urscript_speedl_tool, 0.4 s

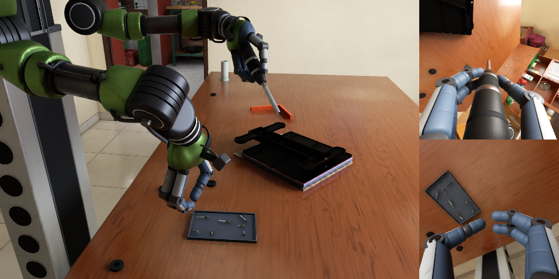R -43 388 543, -3 100 -3, -57 -4 -82, 10, tips 0 -14 129, 12 13 131, -12 13 131. L 117 219 850, 37 67 -64, 48 -73 -49, 20, tips 0 19 145, 12 -18 146, -12 -18 146. Base. Camera 511, -1 42 91, 100 2 0

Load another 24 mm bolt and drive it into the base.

speedl(in_tool([-0.025, -0.160, 0.046, 0.05, 0.01, -0.24]), a=5) # right
rq_move(235) # right
set_thumb([0.000, 0.000, 0.000]) # right
set_index([0.000, 0.000, 0.000]) # right
set_middle([0.000, 0.000, 0.000]) # right
speedl(in_tool([0.000, 0.000, 0.000, 0.00, 0.00, 0.00]), a=5) # left
rq_move(244) # left
set_thumb([0.000, 0.000, 0.000]) # left
set_index([0.000, 0.000, 0.000]) # left
set_middle([0.000, 0.000, 0.000]) # left
set_base([0.000, 0.000, 0.000])
